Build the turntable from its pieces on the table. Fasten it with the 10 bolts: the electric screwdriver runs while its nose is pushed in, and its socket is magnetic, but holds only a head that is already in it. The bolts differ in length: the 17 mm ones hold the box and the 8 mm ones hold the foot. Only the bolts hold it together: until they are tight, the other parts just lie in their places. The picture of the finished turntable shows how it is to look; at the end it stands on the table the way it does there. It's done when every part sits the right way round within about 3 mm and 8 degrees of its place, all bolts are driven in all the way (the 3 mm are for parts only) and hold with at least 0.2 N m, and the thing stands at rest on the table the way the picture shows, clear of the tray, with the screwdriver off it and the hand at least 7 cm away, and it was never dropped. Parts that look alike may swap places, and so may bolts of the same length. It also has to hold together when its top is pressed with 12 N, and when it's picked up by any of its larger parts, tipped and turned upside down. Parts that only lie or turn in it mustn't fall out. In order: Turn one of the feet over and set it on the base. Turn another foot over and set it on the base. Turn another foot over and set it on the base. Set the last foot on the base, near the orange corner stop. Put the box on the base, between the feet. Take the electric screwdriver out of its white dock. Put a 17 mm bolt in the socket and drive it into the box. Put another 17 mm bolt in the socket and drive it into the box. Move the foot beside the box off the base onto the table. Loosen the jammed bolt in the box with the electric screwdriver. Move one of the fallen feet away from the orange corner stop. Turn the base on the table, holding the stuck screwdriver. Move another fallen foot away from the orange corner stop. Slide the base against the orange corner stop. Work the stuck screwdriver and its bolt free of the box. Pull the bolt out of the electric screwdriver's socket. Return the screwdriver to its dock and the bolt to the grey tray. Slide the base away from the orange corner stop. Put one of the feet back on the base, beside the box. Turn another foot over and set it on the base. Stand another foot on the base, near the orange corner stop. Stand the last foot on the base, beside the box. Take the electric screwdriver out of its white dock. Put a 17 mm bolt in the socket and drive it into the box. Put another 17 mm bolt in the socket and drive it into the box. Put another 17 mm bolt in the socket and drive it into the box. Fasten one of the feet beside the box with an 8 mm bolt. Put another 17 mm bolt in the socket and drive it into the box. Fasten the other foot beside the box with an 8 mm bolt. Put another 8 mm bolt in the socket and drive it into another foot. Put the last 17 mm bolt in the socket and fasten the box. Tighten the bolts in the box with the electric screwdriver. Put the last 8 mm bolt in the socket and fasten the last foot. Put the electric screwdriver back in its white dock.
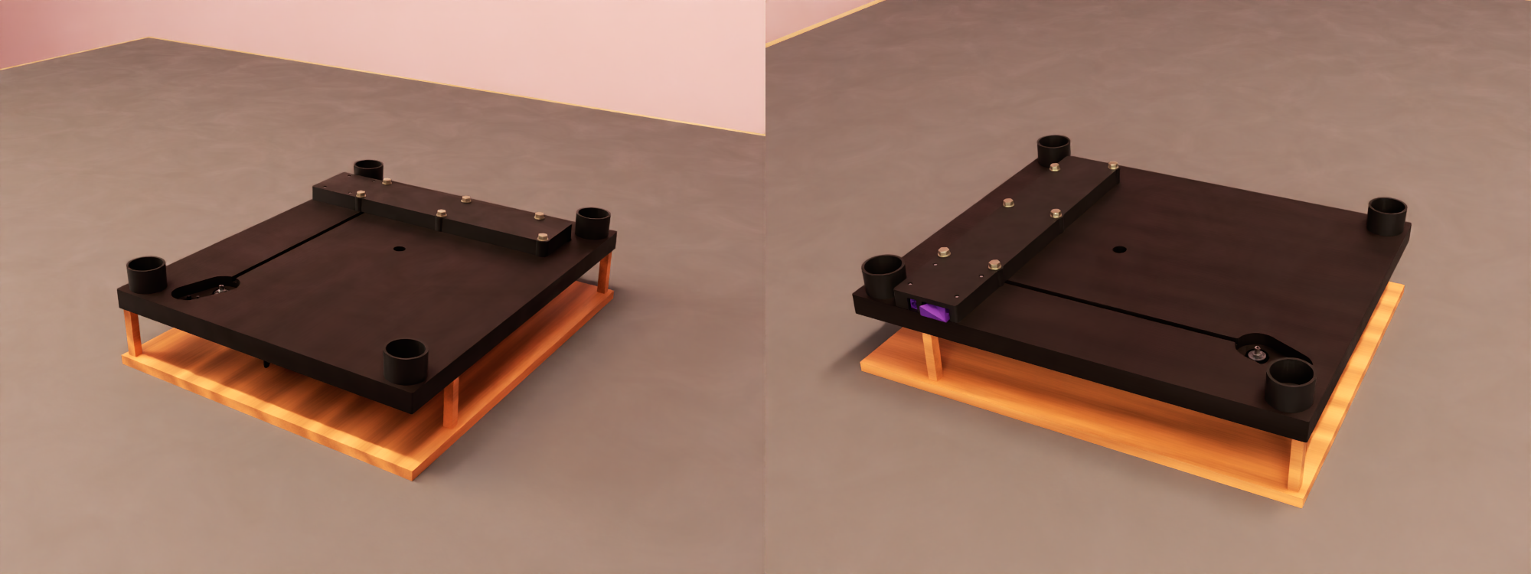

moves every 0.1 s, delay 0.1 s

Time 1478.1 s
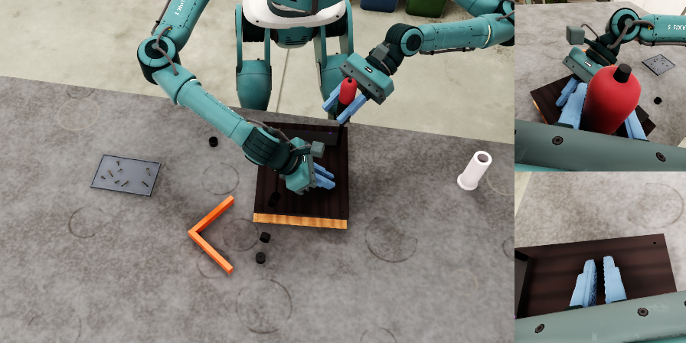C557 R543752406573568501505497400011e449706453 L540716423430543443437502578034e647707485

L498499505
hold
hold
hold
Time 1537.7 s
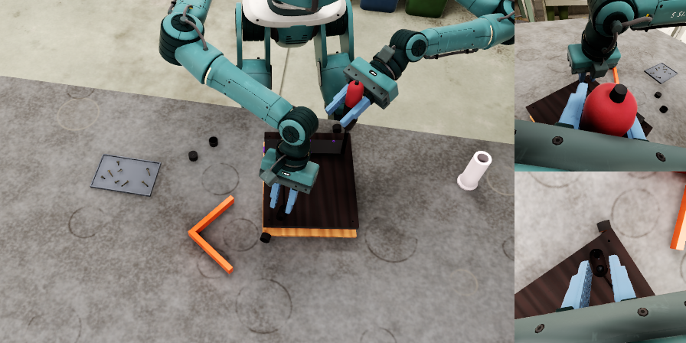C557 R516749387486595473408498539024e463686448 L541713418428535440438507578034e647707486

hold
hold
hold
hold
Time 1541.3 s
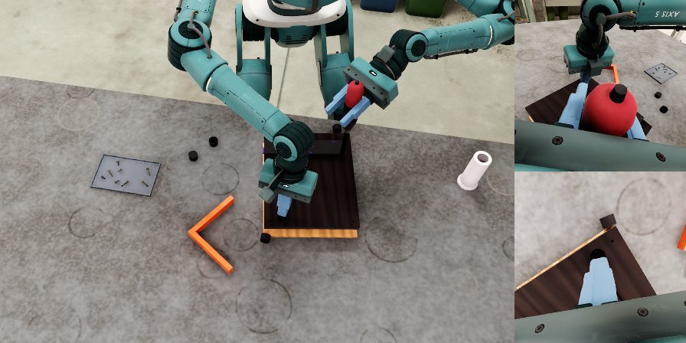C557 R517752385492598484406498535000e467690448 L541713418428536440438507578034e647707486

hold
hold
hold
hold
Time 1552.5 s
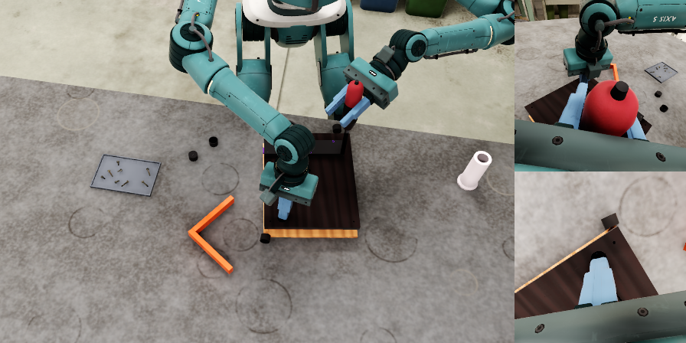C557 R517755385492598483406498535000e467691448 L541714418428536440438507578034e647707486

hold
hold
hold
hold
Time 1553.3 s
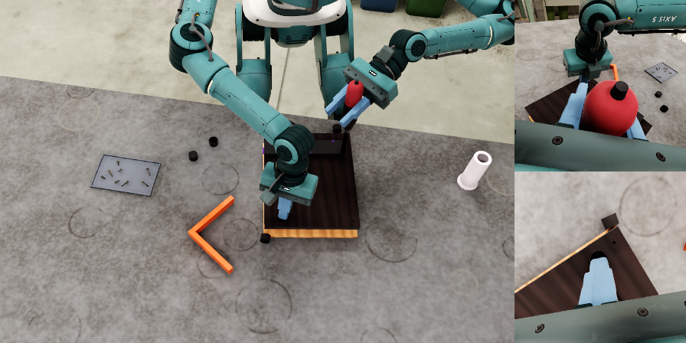C557 R517755385492598483406498535000e467691448 L541713418428535440438507578034e647707486

hold
L500501500
hold
hold
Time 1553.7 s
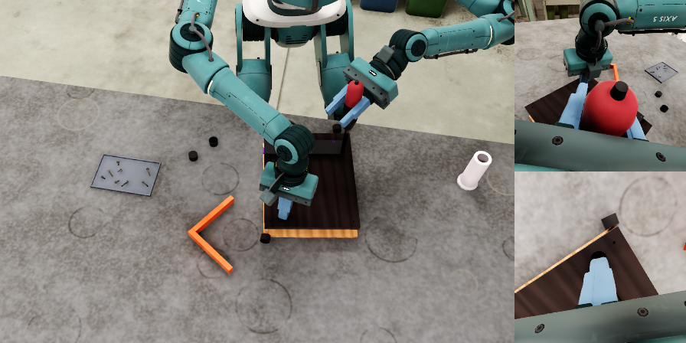C557 R517755385492598483406498535000e467691448 L541713418428536440438507578034e647707486

hold
hold
hold
hold
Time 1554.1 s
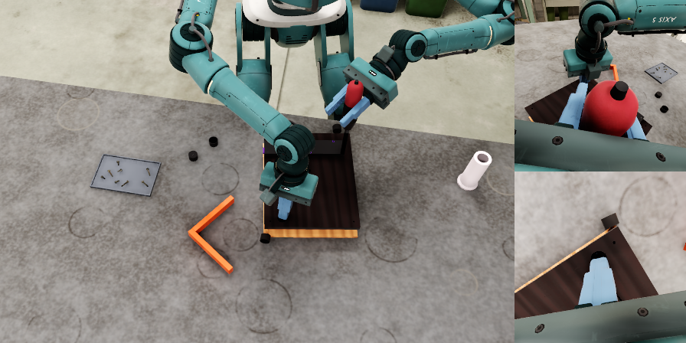C557 R517755385492598483406498535000e467691448 L541713418428535440438507578034e647707486

hold
hold
hold
hold
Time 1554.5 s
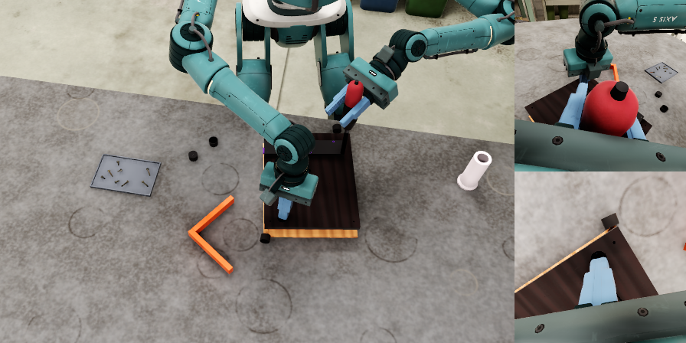C557 R517755385492598483406498535000e467691448 L541713418428535440438507578034e647707486

hold
hold
hold
hold
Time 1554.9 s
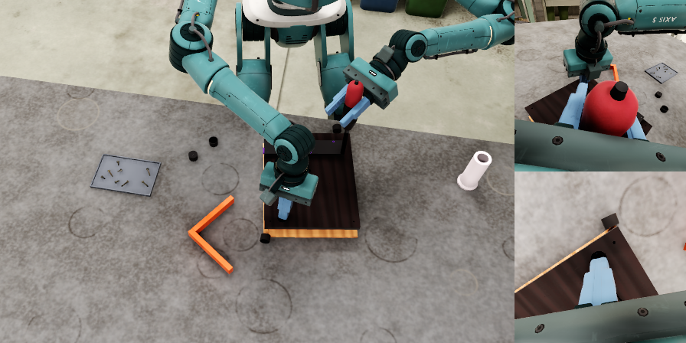C557 R517755385492598483406498535000e467691448 L541713418428535440438507578034e647707486

hold
hold
hold
hold
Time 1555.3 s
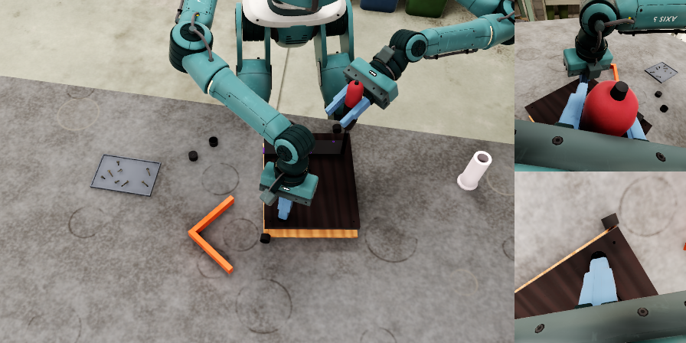C557 R517755385492598483406498535000e467691448 L541713418428536440438507578034e647707486

hold
hold
hold
hold
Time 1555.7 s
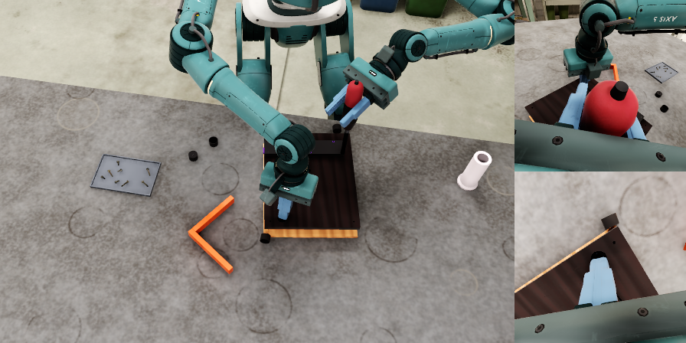C557 R517755385492598483406498535000e467691448 L541713418428535440438507578034e647707486

hold
hold
hold
hold
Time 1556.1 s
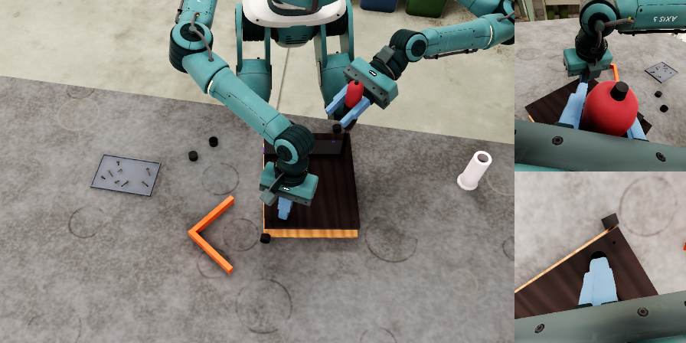C557 R517755385492598483406498535000e467691448 L541713418428535440438508578034e647707486

hold
hold
hold
hold
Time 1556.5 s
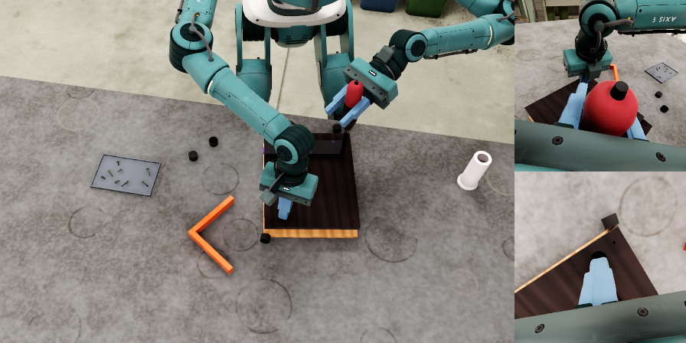C557 R517755385492598483406498535000e467691448 L541713418428535440438508578034e647707486

hold
hold
hold
hold
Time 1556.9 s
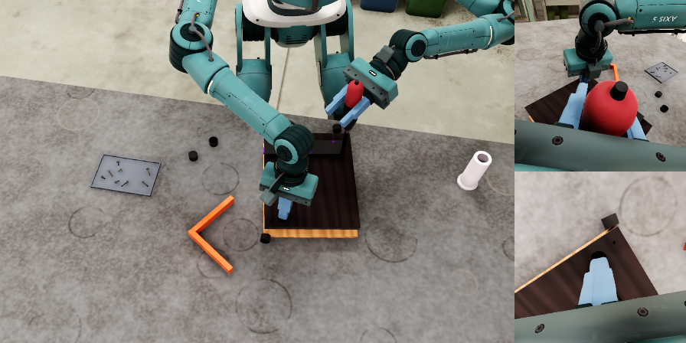C557 R517755385492598483406498535000e467691448 L541713418428536440438507578034e647707486

hold
hold
hold
hold
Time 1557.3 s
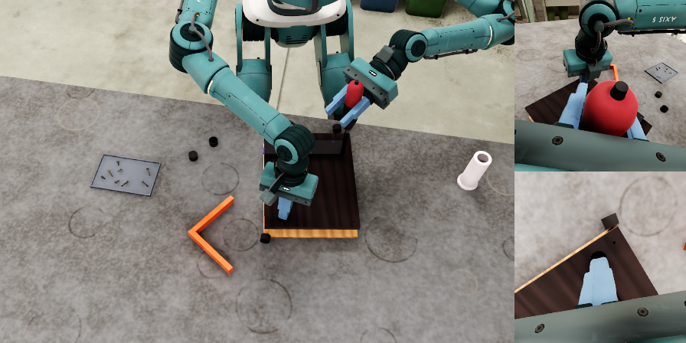C557 R517755385492598483406498535000e467691448 L541713418428535440438507578034e647707486

hold
L501502501503500499516
hold
hold
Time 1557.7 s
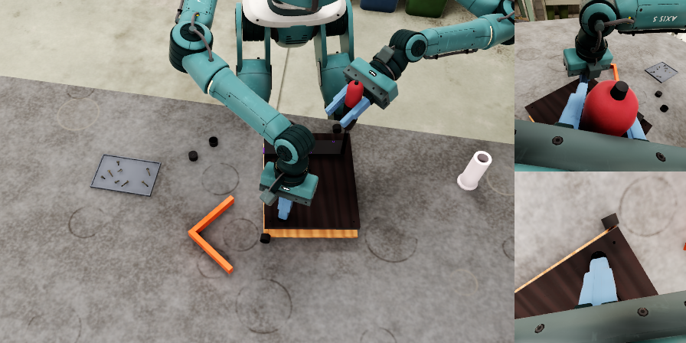C557 R517755385492598483406498535000e467691448 L541714419428536440438507578039e647707486

L500499499
hold
hold
hold
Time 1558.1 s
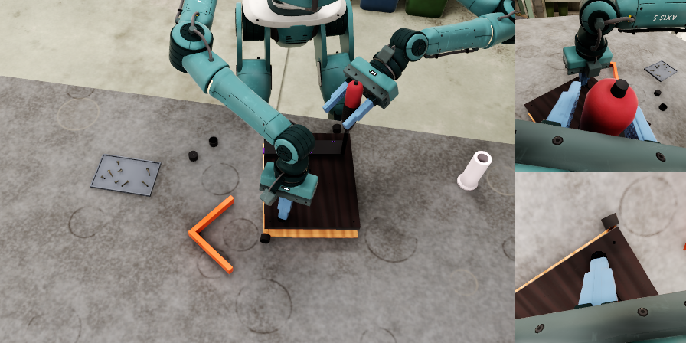C557 R517755385492598483406498535000e467691448 L541714419429537441438506578050e647706486

hold
hold
hold
hold
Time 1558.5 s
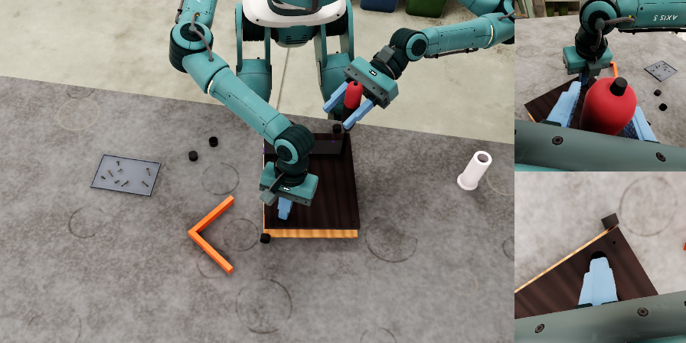C557 R517755385492598483406498535000e467691448 L541714419429537441438506578050e647706485

hold
hold
hold
hold
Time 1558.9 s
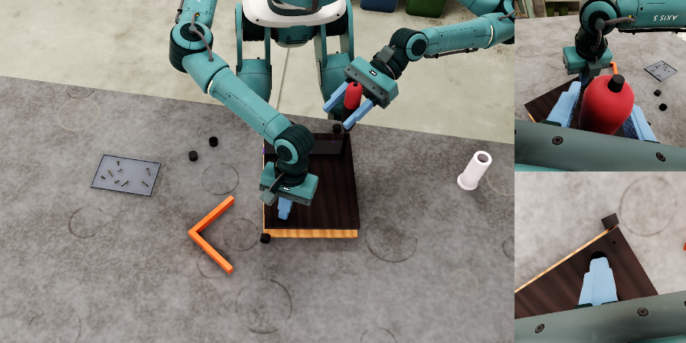C557 R517755385492598483406498535000e467691448 L541714419429537441438506578050e647706485

hold
hold
hold
hold
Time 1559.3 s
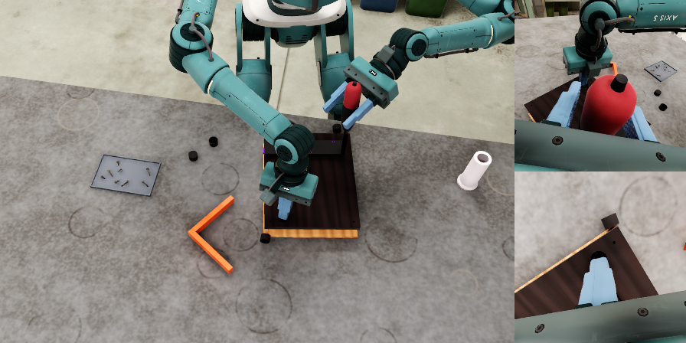C557 R517755385492598483406498535000e467691448 L541714419429537441438506578050e647706485

hold
L501500501
L504498503500499499500
L507498504503499496500
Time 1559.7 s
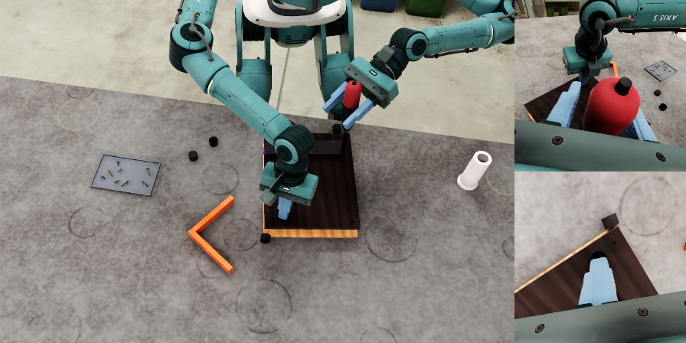C557 R517755385492598483406498535000e467691448 L542714419429537441438506578050e648706486

L506499503507499492500
L504501502510498487500
L504501502513498483500
L505501503514498482500
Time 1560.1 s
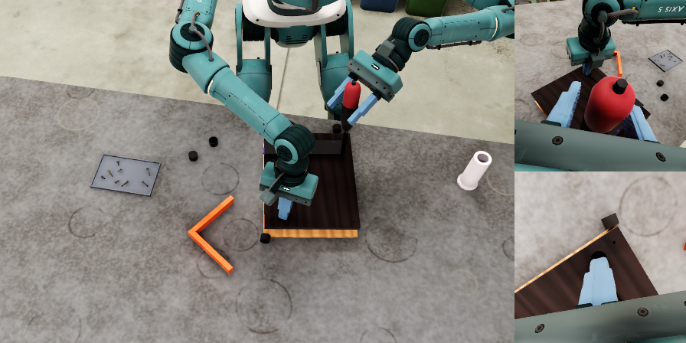C557 R517755385492598483406498535000e467691448 L544713421437554444437507577050e646697482

L504500503511498486500
L503500501507498491500
hold
L500501500501500499460
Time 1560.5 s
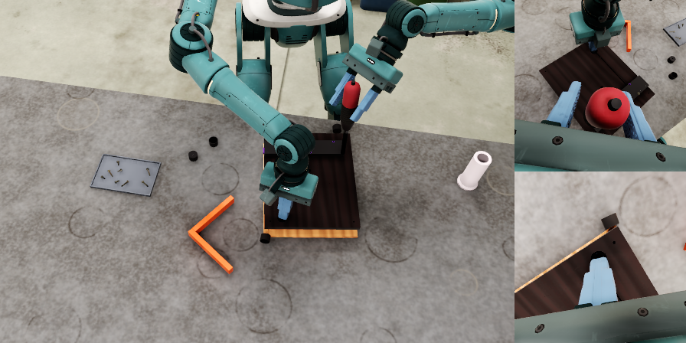C557 R517755385492598483406498535000e467691448 L546713422449571451436507577050e642691478

hold
hold
hold
L500500499
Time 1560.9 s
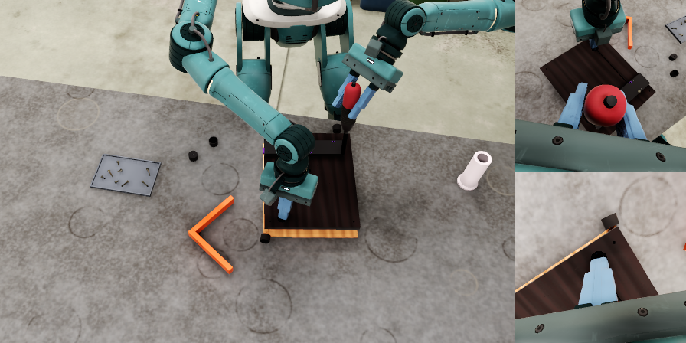C557 R517755385492598483406498535000e467691448 L546713422450572452437507577034e642691478

hold
hold
L501500499500500499500
hold
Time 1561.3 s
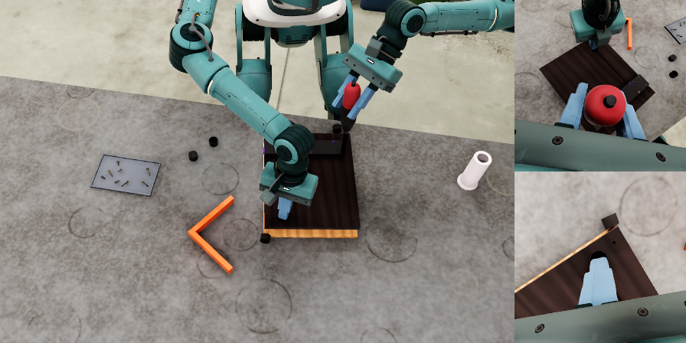C557 R517755385492598483406498535000e467691448 L546713422450571451436507577034e642691478

hold
L500500500
hold
hold
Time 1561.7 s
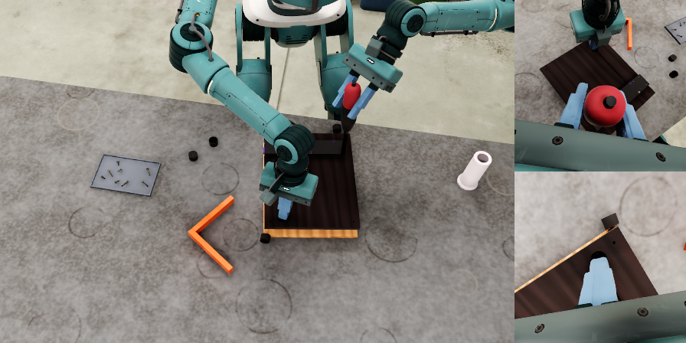C557 R517755385492598483406498535000e467691448 L546713422449571452437507577034e642691478

hold
hold
hold
hold
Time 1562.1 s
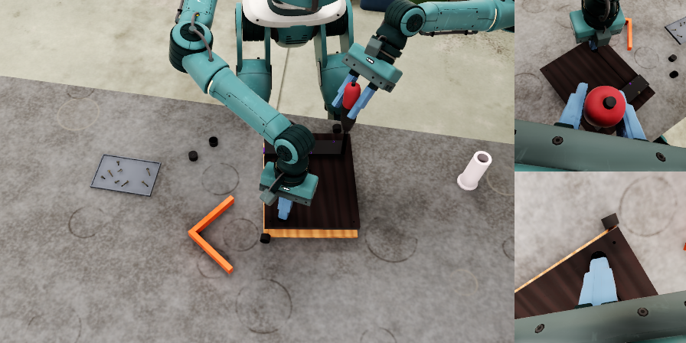C557 R517755385492598483406498535000e467691448 L546713422450571451437508577034e642691478

hold
hold
hold
hold
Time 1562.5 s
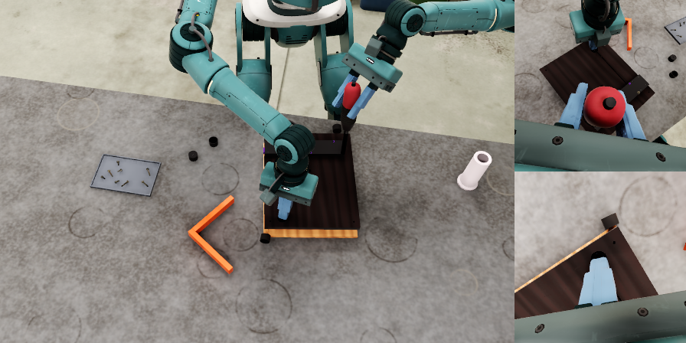C557 R517755385492598483406498535000e467691448 L546713422449571451437507577034e642691478

hold
hold
L501501499
hold
